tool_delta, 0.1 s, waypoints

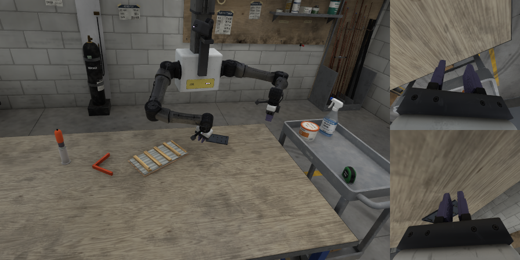R 103 910 1317, -9 95 30, -84 -24 49, 14. L 547 801 1448, 0 100 0, 45 0 89, 39. Base. Camera 969, 4 54 84, 100 -6 0

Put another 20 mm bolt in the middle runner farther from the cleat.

R470492504502492491500 L500500500499499499500 B500500500
